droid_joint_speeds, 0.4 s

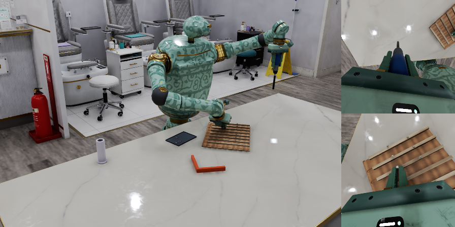R joints 84 35 -95 99 -87 62 -82, 440 -29 36, -26 60 -75, 91 41 2, 6. L joints 131 64 -92 101 164 -143 77, 465 359 333, 0 0 -100, -33 -94 0, 34. Torso joints 237. Base. Camera 1645 -1312 816, -74 56 -38, 60 80 0

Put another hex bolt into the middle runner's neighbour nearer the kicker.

[-0.01, -0.01, 0.00, -0.01, 0.00, -0.01, 0.00, 1.00, 0.00, 0.00, 0.00, 0.00, 0.00, 0.00, 0.00, 1.00, 0.000, 0.000, 0.000, 0.000]
